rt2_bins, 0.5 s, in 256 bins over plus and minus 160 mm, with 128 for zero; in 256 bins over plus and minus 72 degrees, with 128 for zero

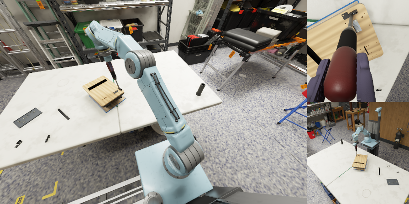R 649 216 293, -8 -4 -100, -96 -27 9, 34. Base. Camera 11 159 673, 59 -21 -78, -34 -94 0

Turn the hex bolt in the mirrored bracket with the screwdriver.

0 128 127 127 127 128 173 166 128 128 128
